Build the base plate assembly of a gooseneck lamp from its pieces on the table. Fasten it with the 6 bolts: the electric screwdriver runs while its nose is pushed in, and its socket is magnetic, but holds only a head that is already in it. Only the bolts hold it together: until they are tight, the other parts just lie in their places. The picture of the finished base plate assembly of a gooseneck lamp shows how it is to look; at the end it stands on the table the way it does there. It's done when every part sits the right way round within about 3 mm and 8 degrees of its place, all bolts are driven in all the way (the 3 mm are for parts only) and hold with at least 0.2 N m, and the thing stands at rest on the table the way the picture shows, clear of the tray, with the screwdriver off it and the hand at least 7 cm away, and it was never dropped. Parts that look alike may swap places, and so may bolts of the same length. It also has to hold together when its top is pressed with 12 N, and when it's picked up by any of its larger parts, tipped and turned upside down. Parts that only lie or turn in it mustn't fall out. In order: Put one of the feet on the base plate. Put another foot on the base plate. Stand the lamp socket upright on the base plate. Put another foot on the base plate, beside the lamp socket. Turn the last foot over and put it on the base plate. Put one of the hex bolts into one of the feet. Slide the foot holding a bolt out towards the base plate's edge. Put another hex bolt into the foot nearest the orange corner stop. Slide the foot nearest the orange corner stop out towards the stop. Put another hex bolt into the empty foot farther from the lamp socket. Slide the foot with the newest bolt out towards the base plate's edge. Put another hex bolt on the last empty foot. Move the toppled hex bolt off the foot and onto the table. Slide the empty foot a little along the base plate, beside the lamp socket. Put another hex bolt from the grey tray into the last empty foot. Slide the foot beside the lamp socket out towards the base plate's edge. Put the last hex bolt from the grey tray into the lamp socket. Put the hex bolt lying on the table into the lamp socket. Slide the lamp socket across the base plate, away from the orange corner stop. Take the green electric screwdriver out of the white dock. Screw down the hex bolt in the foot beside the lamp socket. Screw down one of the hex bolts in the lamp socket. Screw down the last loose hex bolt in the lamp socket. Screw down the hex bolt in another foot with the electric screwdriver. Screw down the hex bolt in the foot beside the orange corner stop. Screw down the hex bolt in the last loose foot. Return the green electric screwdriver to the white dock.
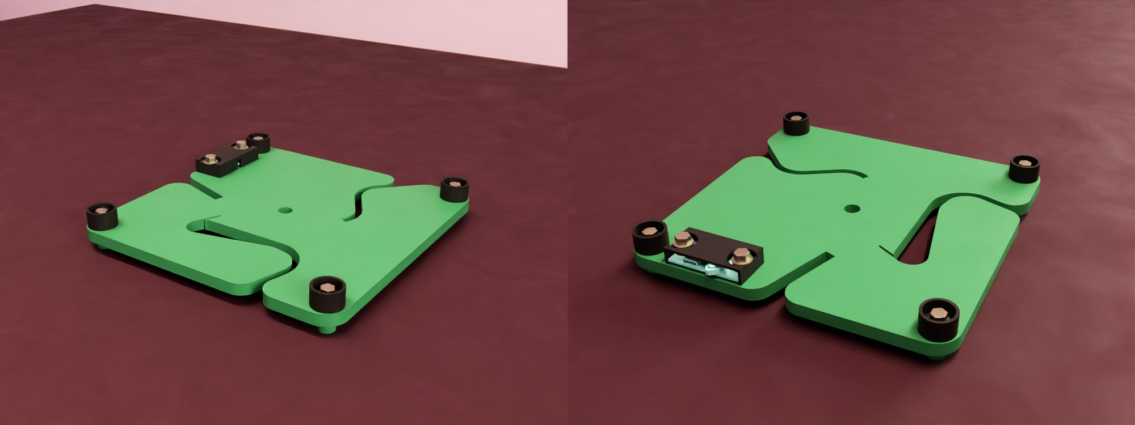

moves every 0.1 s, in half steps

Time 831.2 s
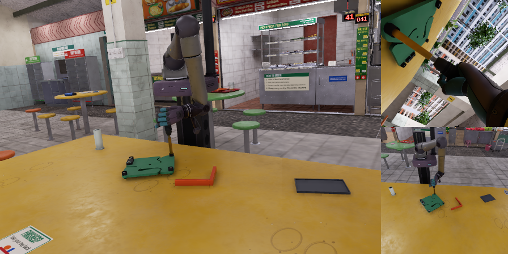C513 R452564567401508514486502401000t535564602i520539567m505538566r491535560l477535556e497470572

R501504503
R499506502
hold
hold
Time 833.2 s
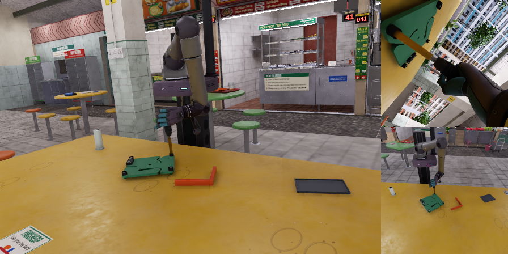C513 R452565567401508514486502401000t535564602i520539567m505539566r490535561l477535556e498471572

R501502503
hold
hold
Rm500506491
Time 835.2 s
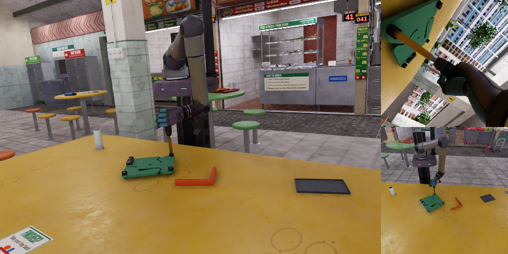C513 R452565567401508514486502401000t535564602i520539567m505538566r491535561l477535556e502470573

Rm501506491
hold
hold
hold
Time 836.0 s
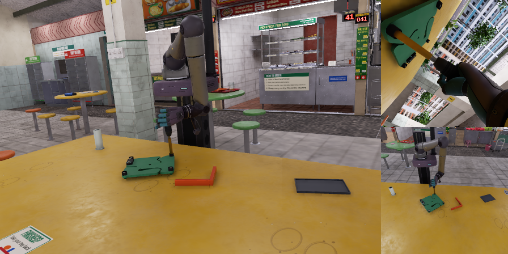C513 R452565567401508514486502401000t535564602i520539567m506538566r490535560l477535556e502470573

hold
Rr499509493
Rm499506491
hold
Rl502506494
hold
hold
hold
Rr500509493
hold
Rm500507491
hold
hold
Rr499510494
Rl501506495
hold
hold
hold
Rm500507492
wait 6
Rr498509493
hold
hold
hold
Rl501507495
Rr499509493
Rm501506491
hold
hold
Rr500509493
hold
hold
Rm500507491
hold
Rl501506495
Rm499507491
hold
hold
hold
Rr499509494
hold
hold
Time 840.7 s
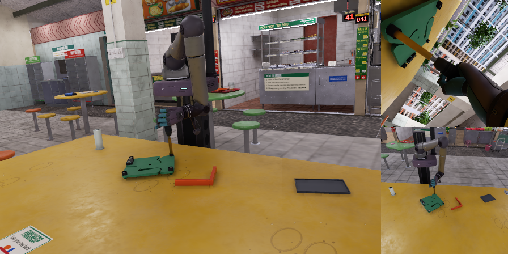C513 R452565567401508514486502401000t535564602i520539567m505538566r490535560l477535556e502470573

hold
hold
hold
hold
hold
hold
Rm500507491r498509493
hold
hold
Rr499509493
hold
hold
hold
hold
hold
Rr500509493
Rm501507492
hold
hold
hold
hold
hold
Rm500506491
hold
Rm499506491
hold
hold
Rl501506494
hold
Rr499509494
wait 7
Rr498509493
hold
Rm500507492l501506495
hold
hold
Rr499510494
hold
hold
R501496503r500509493
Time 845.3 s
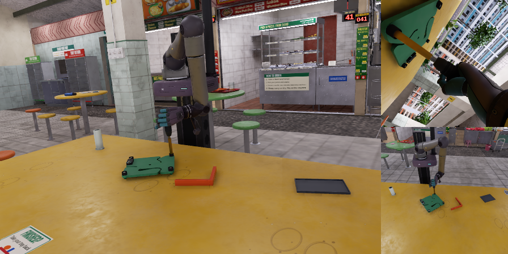C513 R452565567401508514486502401000t535564602i520539567m505539566r490535561l477535556e502470573

R501490503
R499480502
R498474503
R493460507501500503500
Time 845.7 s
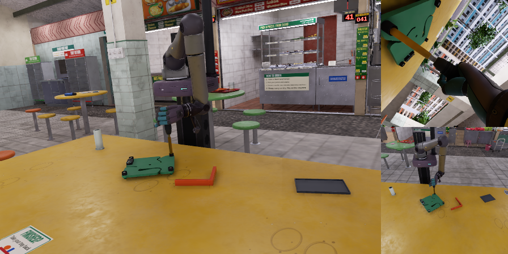C513 R452562567401507514486503401000t535564602i520539567m505539566r491535561l477535556e502468574

R489454512502502501500
R475460519500508500500
R460470531500516500500
R439476541500524500500m500506491
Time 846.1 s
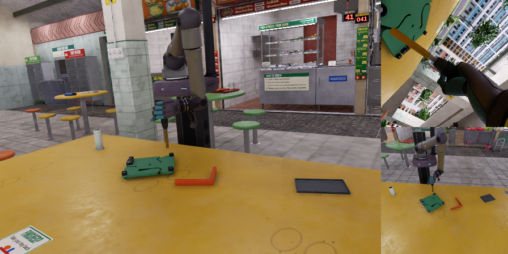C513 R448556570402506519481503402000t535564602i520539567m505539566r491535561l477535556e500462576

R424478552500528500500
R409480559498532499500
R401482564498536499500
R396482565498538499500r498509494
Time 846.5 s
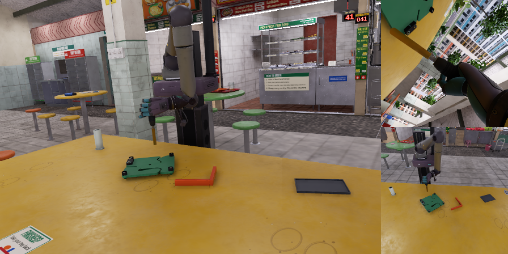C513 R434553580407506536464503407000t535564602i520539567m506538566r491535560l477535556e491459575

R397482563499538497500
R397478563501538498500
R397474566500538500500
R398476569498538499500
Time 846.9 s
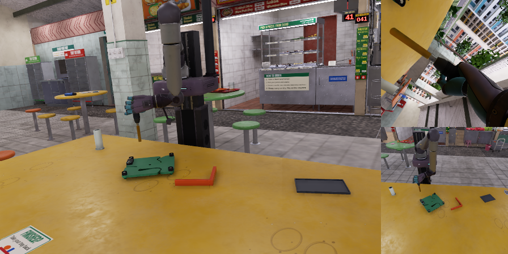C513 R417550590417506555445503417000t535564602i520539567m506538566r490535561l477535556e480456576

R400480570498538499500
R405482573498538499500r499509493
R410480576498538499500
R412480583498538499500
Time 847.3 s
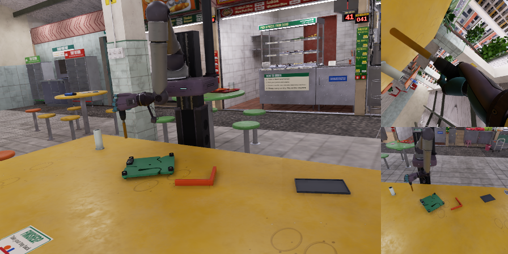C513 R403547602430506572428503430000t535564602i520539567m506538566r490535560l477535556e468453578

R413480589498538499500r500509494
R418480592498538499500
R423478593500538500500
R426476592500538500500
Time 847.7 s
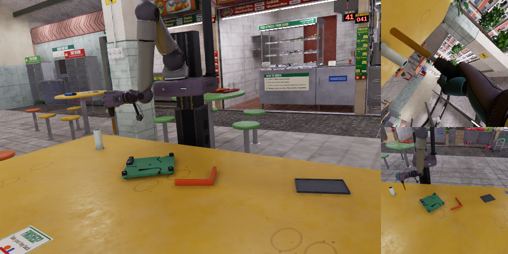C513 R390544617447506585415503447000t535564602i520539567m506538566r491535561l477535556e457450582

R424476591498538499500
R425478589498538499500e433488539
R427482590498538499500r499509493
R429484590500538500500l501507495
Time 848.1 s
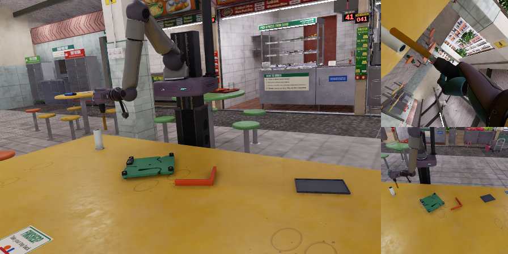C513 R379541632467506594406503467000t535564602i520539567m506538566r491535561l477535555e447449587

R432486589498536499500m500507492
R441488581497532501500
R451490568497526501500
R465498549499518502500
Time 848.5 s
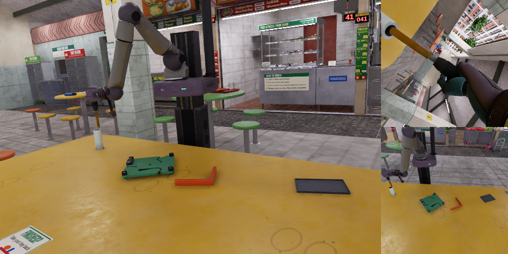C513 R370539644484506599401503484000t535564602i520539567m506539566r491535561l477535555e437449592

R476508532500512500500r498509493
R487510520l501507496
hold
R498502506497500501500
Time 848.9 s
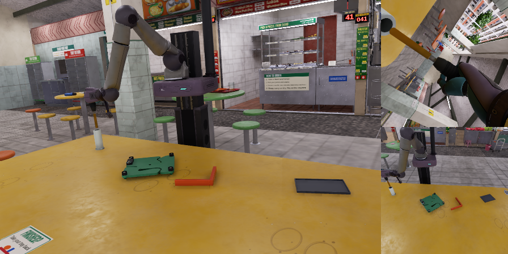C513 R367541647488506599401503488000t535564602i520539567m506539566r490535560l477536556e434452593

hold
hold
R502498501l501506495
hold
Rr499509493
hold
hold
Rr500509493
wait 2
Rm499506491
hold
Rl500506494
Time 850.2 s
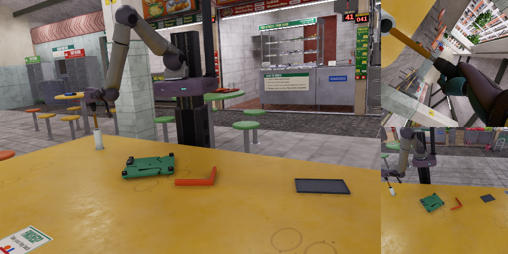C513 R367541647487506599401503487000t535564602i520539567m505538566r491535560l477536556e434451593

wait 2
Rr499509494
Rm500507491
hold
R502500501r498509493
R502506501499500502500
R500510500l501507495
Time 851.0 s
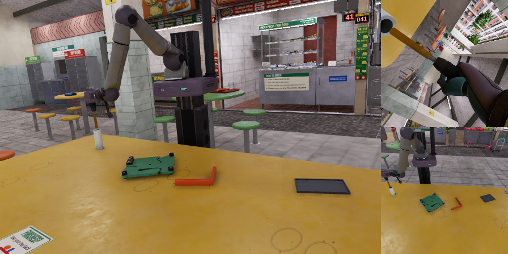C513 R367541647487506599401503487000t535564602i520539567m505538566r490535560l476535555e434452592

R500514500m500507492
R500514500
R501514503l501507496
R499512502
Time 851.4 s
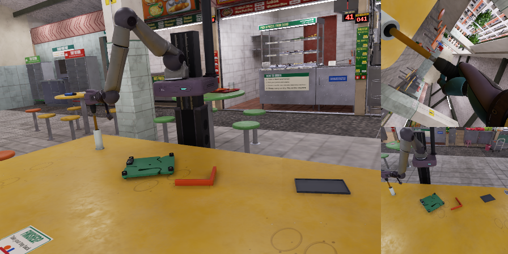C513 R367543647487506599401502487000t535564602i520539567m505539566r490535560l477536555e432454591

R499512502r499509494
R499510502
Rr500509493
hold
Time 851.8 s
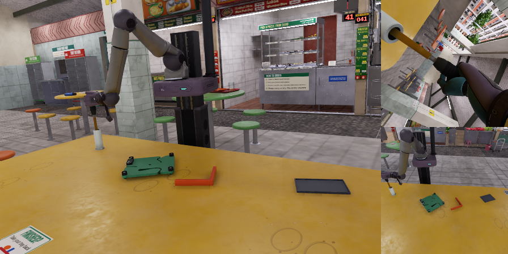C513 R367545647487506599401502487000t535564602i520539567m505539566r490535561l477536555e432456591

hold
R502500501
hold
Rr499509493
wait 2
R502502501
R501512503
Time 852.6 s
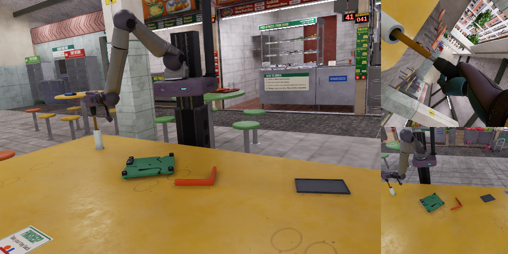C513 R367546647487506599401502487000t535564602i520539567m505539566r491535561l477536555e431456591

R501528503
R501548503l502507495
R500562500m500506491
R502570501
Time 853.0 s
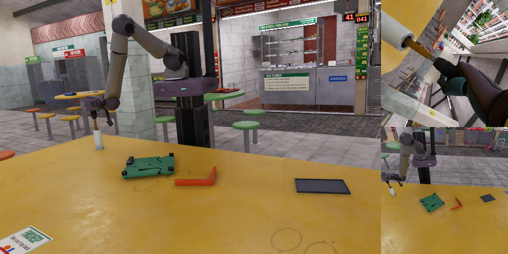C513 R367552647488506599401502487000t535564602i520539567m505539566r491536561l477536555e429462589

R502570501r498509493
R503560502
R503546502
R503528502l501506495
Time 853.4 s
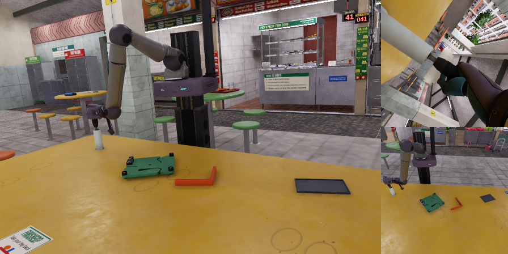C513 R367562647488506599401502487000t535564602i520539567m506539566r490535561l477536555e426472586

hold
Rr499509493
Rl501507496
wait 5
Ri501506491l500506496
Rr500509493
hold
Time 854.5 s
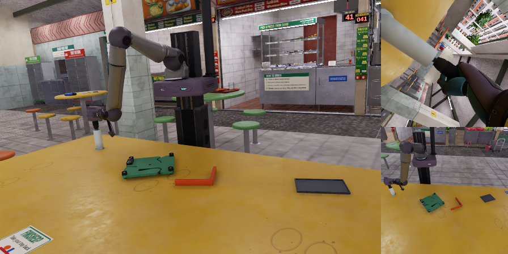C513 R367564647487506599401502487000t535564602i520539567m506538566r491535561l476536555e425473586

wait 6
Rr499509492l501507495
hold
hold
Rm500507492r498509493
Ri500506492
hold
Rl501507496
Rr499509493
hold
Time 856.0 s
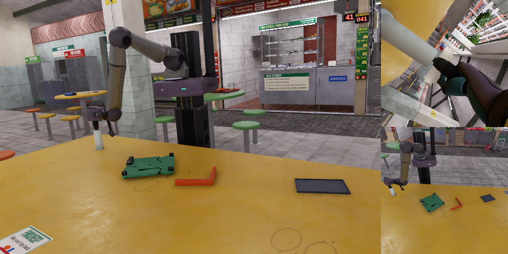C513 R367564647487506599401502487000t535564602i520539567m506539566r490535560l477536555e425473586

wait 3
R503500502
R503502502
R502504501i501507492
R501504503r500509493
R501506503
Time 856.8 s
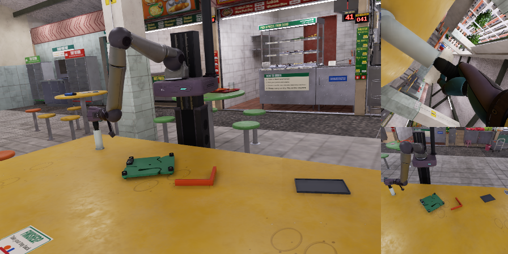C513 R367565647487506599401502487000t535564602i520539567m506539566r491535560l477536555e425474586

R501506503
R502506501
R500506500r499509493
R502504501i501506492
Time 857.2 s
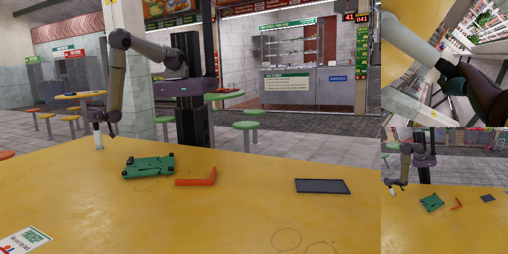C513 R367566647487506599401502487000t535564602i520539567m506539566r491535560l477536555e425475586

R502504501m499507491
R501504503
R501506503
R501506503
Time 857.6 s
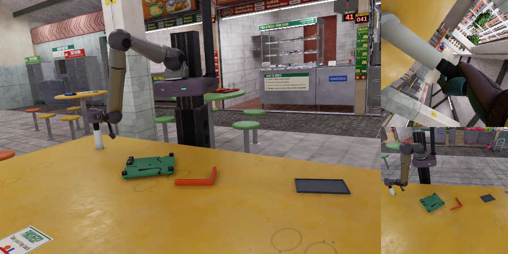C513 R367567647487506599401502487000t535564602i520539567m505539566r491535560l477536555e424476585

R501508503
R499496502
R499494502
Rr498509493
